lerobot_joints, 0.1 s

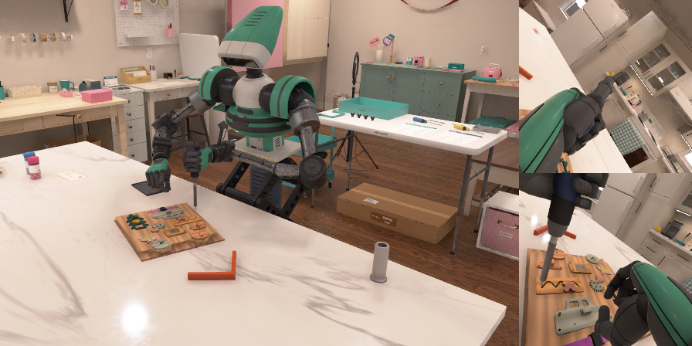R joints 46 43 -57 111 43 -36 27, 507 0 88, 14 40 -90, 76 54 36, 3, tips 17 34 107, 18 60 108, 6 44 74, -10 40 66, -21 40 60. L joints 36 42 -64 130 132 75 -7, 510 70 251, 82 -56 8, -56 -83 -2, 0, tips 66 -95 79, 22 -37 74, 5 -36 73, -11 -29 66, -28 -39 71. Torso joints 229. Base. Camera 1405 1267 713, -70 -63 -34, -68 74 2
{"right_j1.pos": 45.5, "right_j2.pos": 43.0, "right_j3.pos": -57.4, "right_j4.pos": 111.1, "right_j5.pos": 43.1, "right_j6.pos": -36.4, "right_j7.pos": 27.4, "right_grip.pos": 3, "right_thumb_x.pos": 17.3, "right_thumb_y.pos": 33.6, "right_thumb_z.pos": 106.5, "right_index_x.pos": 18.3, "right_index_y.pos": 60.0, "right_index_z.pos": 108.2, "right_middle_x.pos": 6.3, "right_middle_y.pos": 43.7, "right_middle_z.pos": 74.1, "right_ring_x.pos": -9.7, "right_ring_y.pos": 39.9, "right_ring_z.pos": 65.9, "right_little_x.pos": -21.5, "right_little_y.pos": 39.5, "right_little_z.pos": 59.7, "left_j1.pos": 36.3, "left_j2.pos": 42.2, "left_j3.pos": -63.6, "left_j4.pos": 129.6, "left_j5.pos": 132.3, "left_j6.pos": 74.8, "left_j7.pos": -7.0, "left_grip.pos": 0, "left_thumb_x.pos": 65.5, "left_thumb_y.pos": -95.1, "left_thumb_z.pos": 79.4, "left_index_x.pos": 21.7, "left_index_y.pos": -36.8, "left_index_z.pos": 73.6, "left_middle_x.pos": 4.6, "left_middle_y.pos": -36.1, "left_middle_z.pos": 73.5, "left_ring_x.pos": -11.4, "left_ring_y.pos": -29.4, "left_ring_z.pos": 66.0, "left_little_x.pos": -28.0, "left_little_y.pos": -38.8, "left_little_z.pos": 71.1, "t1.pos": 229.0, "forward.pos": 0.0, "left.pos": 0.0, "turn_left.pos": 0.0}

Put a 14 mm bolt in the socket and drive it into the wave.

{"right_j1.pos": 52.0, "right_j2.pos": 37.3, "right_j3.pos": -62.2, "right_j4.pos": 107.7, "right_j5.pos": 43.4, "right_j6.pos": -39.8, "right_j7.pos": 18.9, "right_grip.pos": 3, "right_thumb_x.pos": 17.3, "right_thumb_y.pos": 33.7, "right_thumb_z.pos": 106.5, "right_index_x.pos": 18.2, "right_index_y.pos": 59.2, "right_index_z.pos": 108.1, "right_middle_x.pos": 6.2, "right_middle_y.pos": 43.8, "right_middle_z.pos": 73.6, "right_ring_x.pos": -9.7, "right_ring_y.pos": 39.6, "right_ring_z.pos": 65.6, "right_little_x.pos": -21.0, "right_little_y.pos": 39.3, "right_little_z.pos": 59.2, "left_j1.pos": 35.4, "left_j2.pos": 42.3, "left_j3.pos": -64.2, "left_j4.pos": 128.4, "left_j5.pos": 130.8, "left_j6.pos": 74.3, "left_j7.pos": -6.1, "left_grip.pos": 0, "left_thumb_x.pos": 64.4, "left_thumb_y.pos": -95.2, "left_thumb_z.pos": 79.7, "left_index_x.pos": 21.7, "left_index_y.pos": -38.1, "left_index_z.pos": 67.9, "left_middle_x.pos": 4.7, "left_middle_y.pos": -38.4, "left_middle_z.pos": 66.7, "left_ring_x.pos": -11.8, "left_ring_y.pos": -32.4, "left_ring_z.pos": 60.0, "left_little_x.pos": -28.1, "left_little_y.pos": -39.5, "left_little_z.pos": 68.7, "t1.pos": 229.1, "forward.pos": 0.0, "left.pos": 0.0, "turn_left.pos": 0.0}
